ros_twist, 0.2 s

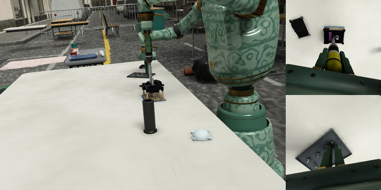R 434 -313 25, 0 0 -100, -50 86 0, 8. L 486 105 228, 0 -1 -100, 18 98 -1, 31. Base. Camera 680 1366 428, -11 -95 -31, -99 14 -8

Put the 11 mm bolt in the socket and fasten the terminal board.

right_twist: {linear: {x: -0.003, y: 0.001, z: -0.017}, angular: {x: 0.00, y: 0.00, z: 0.00}}
right_gripper: {position: 0.009}
left_twist: {linear: {x: -0.007, y: -0.004, z: 0.058}, angular: {x: 0.00, y: 0.00, z: 0.00}}
left_gripper: {position: 0.021}
cmd_vel: {linear: {x: 0.000, y: 0.000}, angular: {z: 0.00}}
